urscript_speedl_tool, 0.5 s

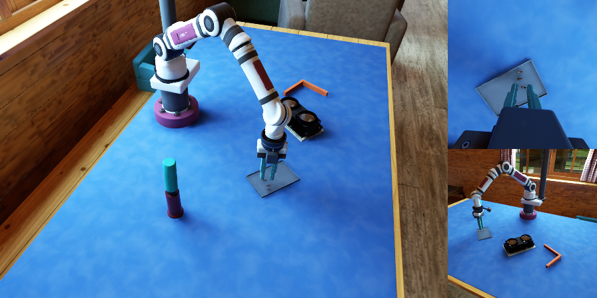R 136 772 659, -1 100 1, -100 -1 6, 18. Camera 814, 0 71 71, 100 0 0

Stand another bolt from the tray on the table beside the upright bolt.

speedl(in_tool([0.017, -0.010, 0.026, 0.01, 0.00, -0.35]), a=5)
rq_move(198)
